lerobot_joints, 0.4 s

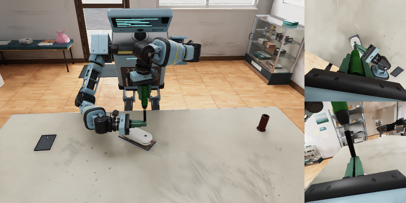R joints 71 19 -39 77 -59 60 -78, 574 7 132, 0 100 0, 100 0 -1, 3. L joints 137 5 -87 61 102 -102 78, 574 10 290, 1 1 -100, 34 -94 0, 30. Torso joints 358. Camera 1402 -4 785, -84 5 -54, 6 100 0
{"right_j1.pos": 71.4, "right_j2.pos": 19.1, "right_j3.pos": -38.7, "right_j4.pos": 76.6, "right_j5.pos": -58.6, "right_j6.pos": 60.0, "right_j7.pos": -77.8, "right_grip.pos": 3, "left_j1.pos": 137.5, "left_j2.pos": 4.6, "left_j3.pos": -86.7, "left_j4.pos": 61.2, "left_j5.pos": 102.4, "left_j6.pos": -102.2, "left_j7.pos": 78.2, "left_grip.pos": 27, "t1.pos": 357.7}

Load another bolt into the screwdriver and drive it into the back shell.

{"right_j1.pos": 71.3, "right_j2.pos": 19.5, "right_j3.pos": -38.4, "right_j4.pos": 77.2, "right_j5.pos": -58.3, "right_j6.pos": 60.1, "right_j7.pos": -77.4, "right_grip.pos": 0, "left_j1.pos": 137.3, "left_j2.pos": 4.8, "left_j3.pos": -86.7, "left_j4.pos": 61.5, "left_j5.pos": 102.3, "left_j6.pos": -101.9, "left_j7.pos": 78.3, "left_grip.pos": 0, "t1.pos": 357.8}
